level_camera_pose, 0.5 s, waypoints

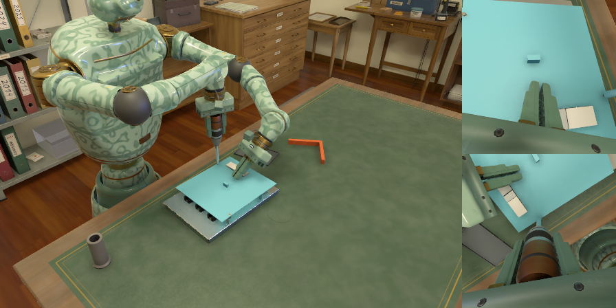R -53 595 996, 1 100 -1, -91 1 -41, 38. L 15 714 916, -59 74 -33, -48 0 88, 4. Base. Camera 775, 0 57 82, 100 1 0
R487649499501600499409501459038 L504678479441574467452500588004 B500500500

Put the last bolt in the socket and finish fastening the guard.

R487648499501600499408500460028 L504679479441574468452500588007
